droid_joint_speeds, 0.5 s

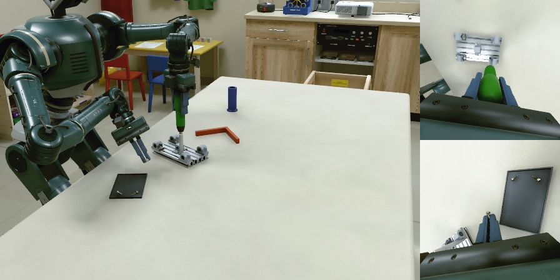R joints 51 38 -81 132 23 -102 -46, 385 -125 70, 54 -9 -83, -67 -65 -36, 3. L joints 95 15 -90 89 96 -91 -45, 450 4 199, -1 0 -100, 87 -50 -1, 36. Torso joints 355. Base. Camera 1052 -1245 682, -34 85 -39, 93 37 -1

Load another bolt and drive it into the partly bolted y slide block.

[0.15, -0.11, -0.39, 0.03, -0.40, 0.14, -0.33, 1.00, 0.00, 0.00, 0.00, 0.00, 0.00, 0.00, 0.00, 0.76, 0.000, 0.000, 0.000, 0.000]
